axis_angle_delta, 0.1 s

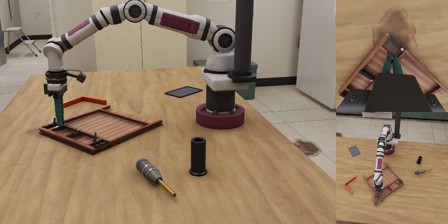R 551 -7 796, 3 0 -100, -20 -98 -1, 6. Camera 360 1285 1254, -13 -94 -33, -99 14 -2

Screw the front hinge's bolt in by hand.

position: 0.0 0.1 -0.2; rotation: 0.06 0.01 -1.00 6.9; gripper: 0.6
